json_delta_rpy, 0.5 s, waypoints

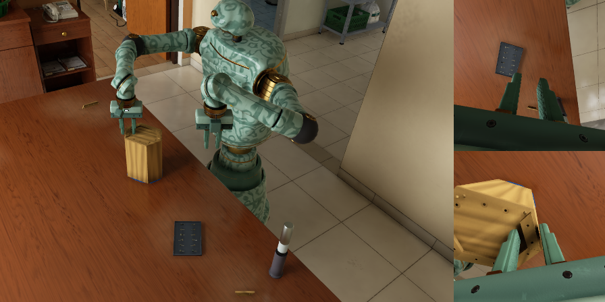R 547 -35 206, 0 0 -100, 87 -48 0, 29. L 429 332 342, 0 0 -100, -87 49 0, 24. Base. Camera 1064 1143 1133, -51 -59 -62, -80 60 9

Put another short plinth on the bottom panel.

{"right": {"position": {"x": 0.2, "y": 0.1, "z": -0.5}, "rotation": {"roll": -0.1, "pitch": 0.0, "yaw": 0.1}, "grip": 0.21}, "left": {"position": {"x": 0.2, "y": 0.2, "z": -0.1}}, "base": {"forward": 0.0, "left": 0.2, "turn_left": 0.0}}
